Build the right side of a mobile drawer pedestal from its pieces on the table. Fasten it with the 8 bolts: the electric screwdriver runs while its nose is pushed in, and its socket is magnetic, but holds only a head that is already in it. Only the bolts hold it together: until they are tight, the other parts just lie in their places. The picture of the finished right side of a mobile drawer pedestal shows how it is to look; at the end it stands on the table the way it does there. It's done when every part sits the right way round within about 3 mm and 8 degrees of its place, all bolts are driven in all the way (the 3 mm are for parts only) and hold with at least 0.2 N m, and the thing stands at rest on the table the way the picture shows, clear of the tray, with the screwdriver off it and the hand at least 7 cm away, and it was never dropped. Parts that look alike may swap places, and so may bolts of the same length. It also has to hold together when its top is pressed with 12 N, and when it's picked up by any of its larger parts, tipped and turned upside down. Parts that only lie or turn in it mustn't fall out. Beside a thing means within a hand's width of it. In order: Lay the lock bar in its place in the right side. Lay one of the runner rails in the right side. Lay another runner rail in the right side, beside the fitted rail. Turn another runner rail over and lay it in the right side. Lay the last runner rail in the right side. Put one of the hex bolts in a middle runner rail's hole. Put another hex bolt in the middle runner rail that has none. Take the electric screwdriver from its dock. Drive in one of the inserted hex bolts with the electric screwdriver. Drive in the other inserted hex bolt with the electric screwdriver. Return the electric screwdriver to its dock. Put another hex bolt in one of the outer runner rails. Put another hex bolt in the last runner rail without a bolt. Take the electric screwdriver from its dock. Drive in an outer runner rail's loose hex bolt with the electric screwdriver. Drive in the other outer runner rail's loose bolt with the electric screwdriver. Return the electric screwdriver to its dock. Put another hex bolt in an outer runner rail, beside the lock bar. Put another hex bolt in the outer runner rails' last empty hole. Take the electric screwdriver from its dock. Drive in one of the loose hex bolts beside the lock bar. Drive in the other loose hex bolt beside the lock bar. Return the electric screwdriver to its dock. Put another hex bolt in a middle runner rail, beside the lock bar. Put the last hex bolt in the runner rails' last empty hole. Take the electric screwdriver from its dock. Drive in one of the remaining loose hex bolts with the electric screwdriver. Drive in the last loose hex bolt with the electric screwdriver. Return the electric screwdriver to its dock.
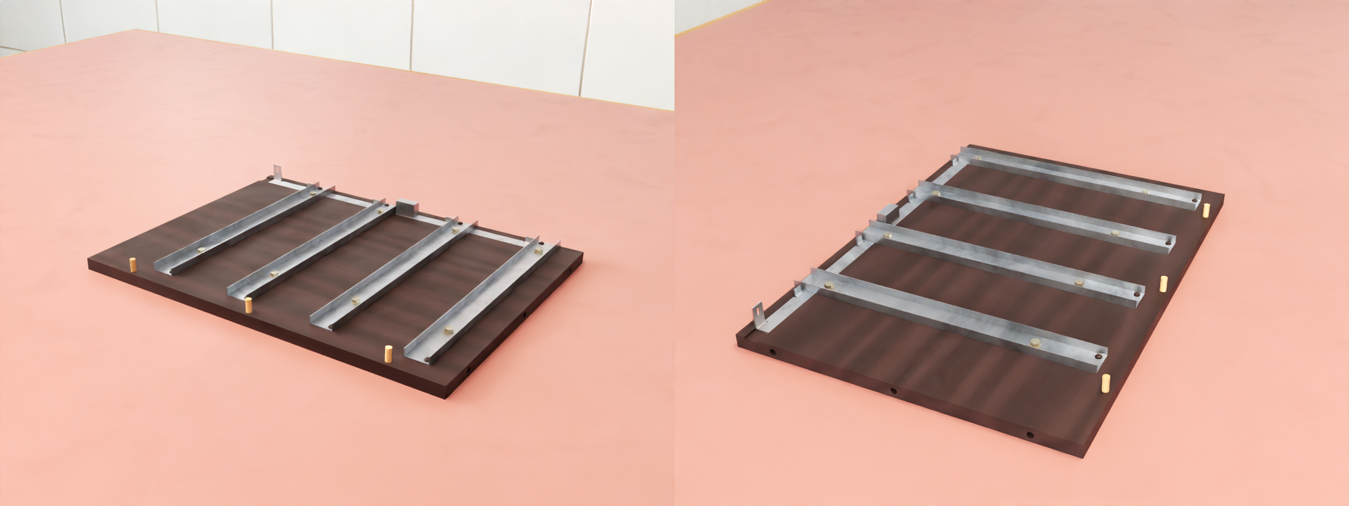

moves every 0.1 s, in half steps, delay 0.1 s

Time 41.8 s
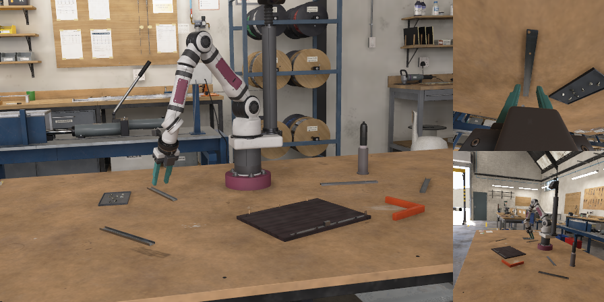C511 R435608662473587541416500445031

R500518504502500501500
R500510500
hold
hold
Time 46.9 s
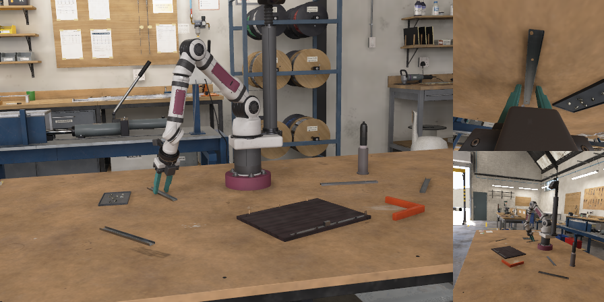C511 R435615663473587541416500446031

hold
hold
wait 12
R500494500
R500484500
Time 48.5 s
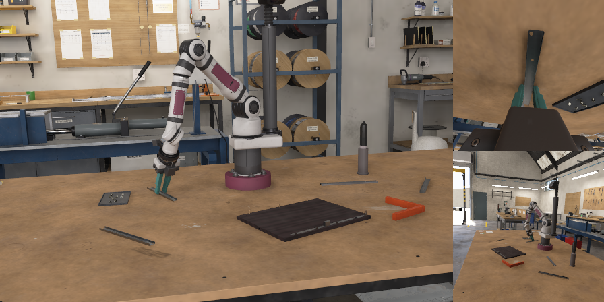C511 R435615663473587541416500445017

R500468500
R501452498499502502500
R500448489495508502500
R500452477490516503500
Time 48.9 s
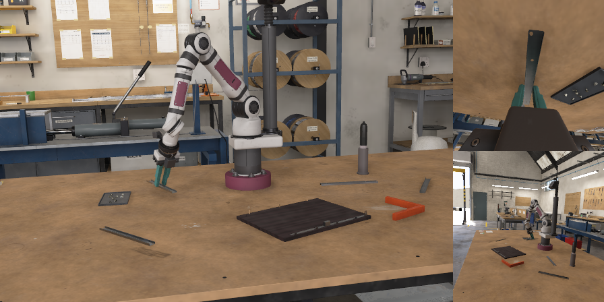C511 R435606662473588540415498447017

R501464462485526505500
R504476450480536508500
R507486441478542509500
R510490433476544508500
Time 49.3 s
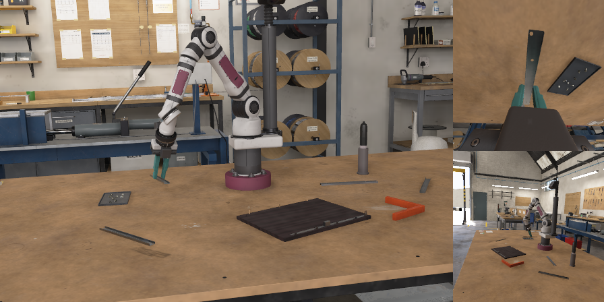C511 R436599651478591534405487471017

R512490432474546507500
R515490431475548505500
R518490430475548504500
R521492431475548504500
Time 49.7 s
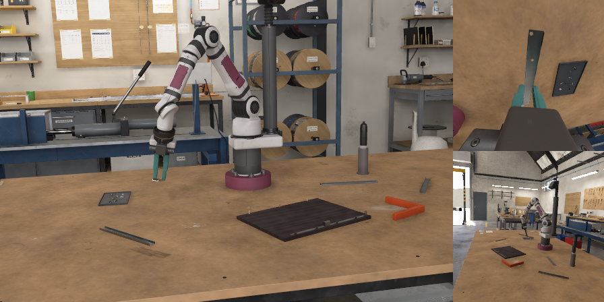C511 R439597636484596525402481509017

R523494432476548502500
R526494429477548500500
R530494430479550499500
R534496432480550497500
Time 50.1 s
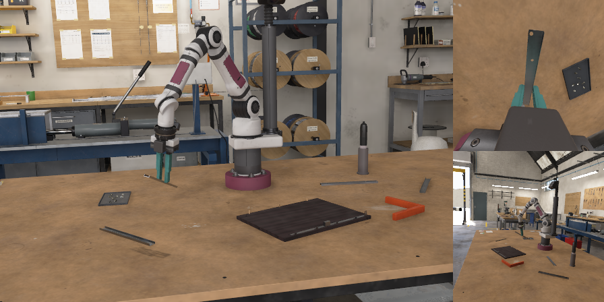C511 R445595622490599514413484547017

R538498433481550495500
R541498434481552495500
R546498434481552493500
R549498437482550491500
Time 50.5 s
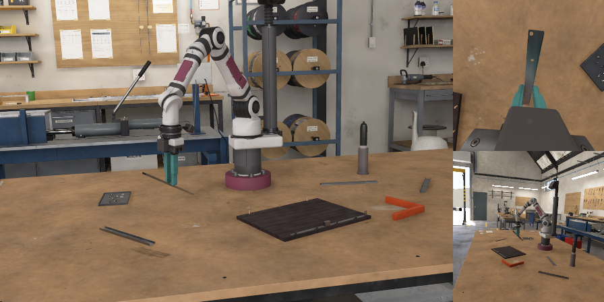C511 R453594609496600505433494574017

R553500438482550491500
R555500439485550490500
R556502440486552486500
R558502441486552486500
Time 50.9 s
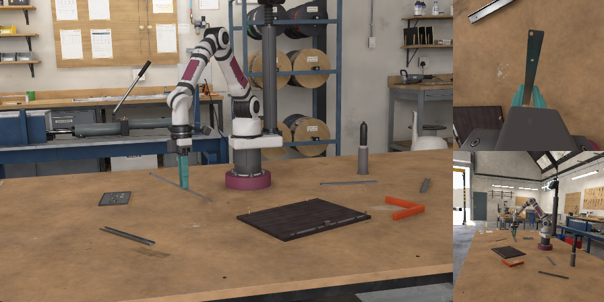C511 R467594595503600493471508595017

R561502444487550484500
R563502445487550482500
R566504448489550483500
R569504453490550481500
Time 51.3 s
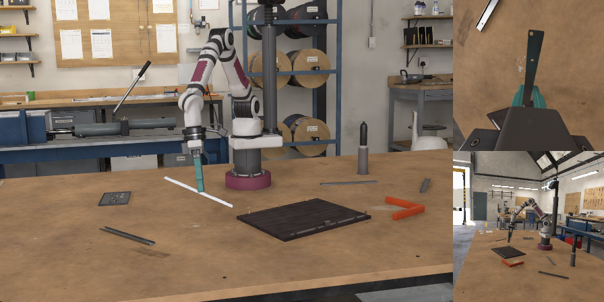C511 R479595584509598483505516599017

R572506456491550479500
R573508459491548478500
R577508460492548476500
R579508461493548474500
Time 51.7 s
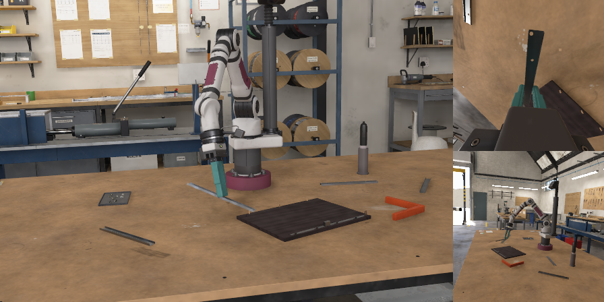C511 R495596575515595473542518589017

R582508464495548475500
R584506469495546473500
R579510476495542473500
R573516480496538475500
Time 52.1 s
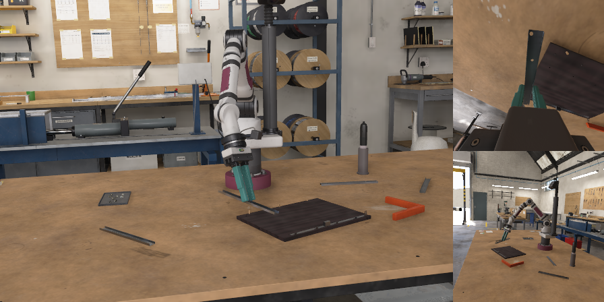C511 R514598568522591463573510567017

R557524485499528480500
R536534490499518487500
R517540494498510493500
R505544498
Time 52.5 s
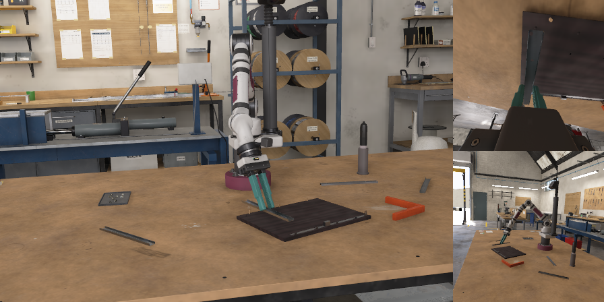C511 R525605565525587458585500552017

R500536500
R500524500
R500512500
hold
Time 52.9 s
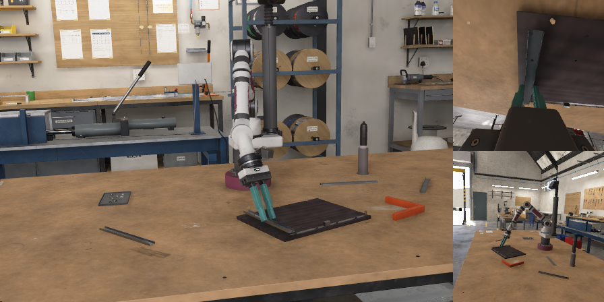C511 R525611565525587458585500552017

hold
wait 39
R502504501
R506506502
R506506502
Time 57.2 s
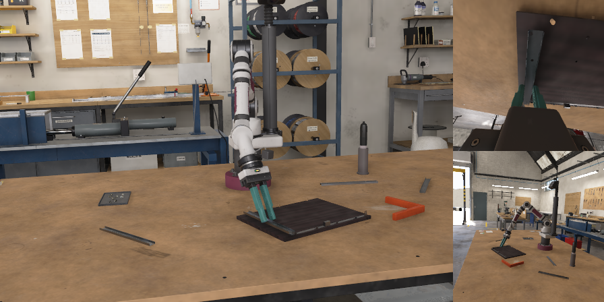C511 R525611565525587458586500552017

R502506501
R500506500
hold
R500502500
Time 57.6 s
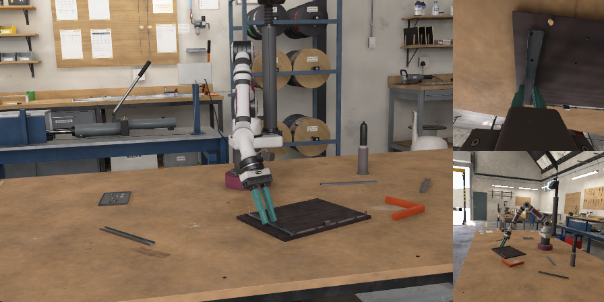C511 R526613565525587458585500552017

hold
R500502500
hold
hold
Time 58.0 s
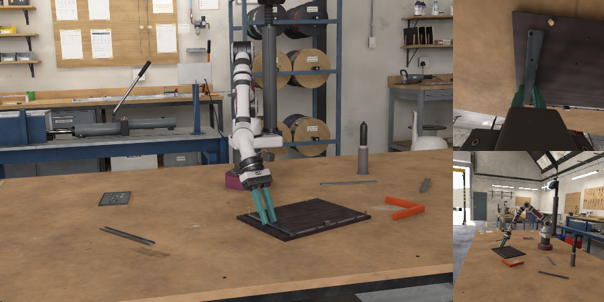C511 R526613565525587458585500552017

hold
hold
R500500500500500500515
R500500500500500500510
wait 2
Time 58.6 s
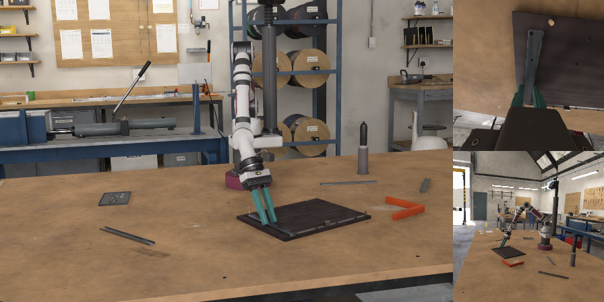C511 R526613565525587458585500552025

hold
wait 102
R500494500
R500482500
R496470499501498503504
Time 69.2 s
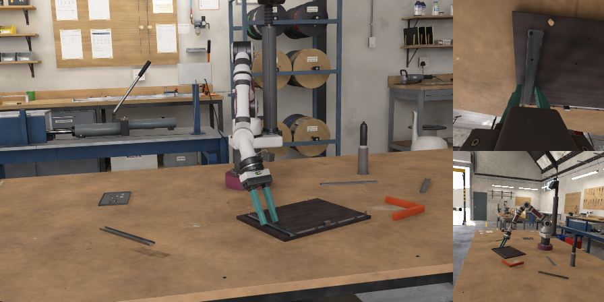C511 R526612565525587458585500552027

R487462495500492506500
R469462493497484514500
R450472492496472522500
R437480492496466528504
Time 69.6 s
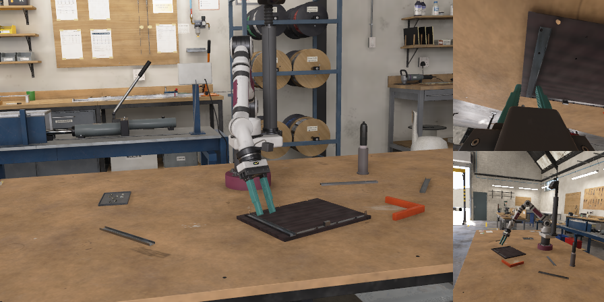C511 R522605564523588458582505557031

R431486489495462530500
R428490488495462530503
R424492491497462531500
R424492491500460530504
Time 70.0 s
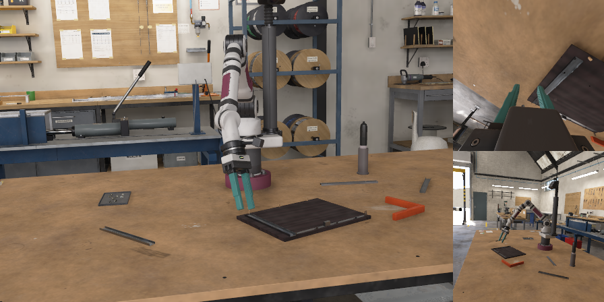C511 R507601561516590460560523577038

R422494490500460530500
R421498490500460530503
R422498490502460530500
R422498490502460530503
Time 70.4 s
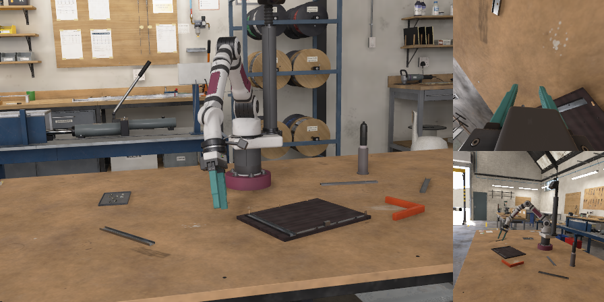C511 R490600559507593463527534590045

R419500487502460529500
R415504488504460529504
R411504488504460529500
R408504489505460527503
